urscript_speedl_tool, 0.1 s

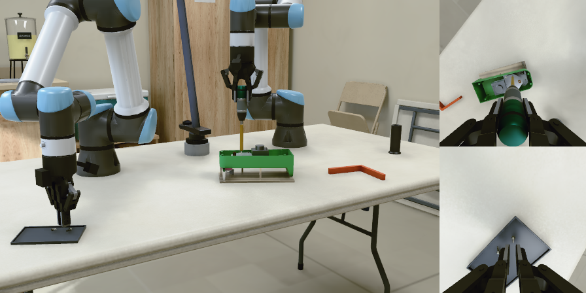R -369 406 1102, 0 100 0, 72 1 -69, 10. L 69 175 1555, 0 100 0, -97 0 24, 33. Camera 452, 0 21 98, 100 0 0

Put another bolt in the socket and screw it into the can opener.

speedl(in_tool([0.001, 0.009, 0.015, -0.04, -0.03, -0.04]), a=5) # right
rq_move(225) # right
speedl(in_tool([0.001, 0.005, 0.009, 0.00, 0.00, 0.00]), a=5) # left
rq_move(185) # left
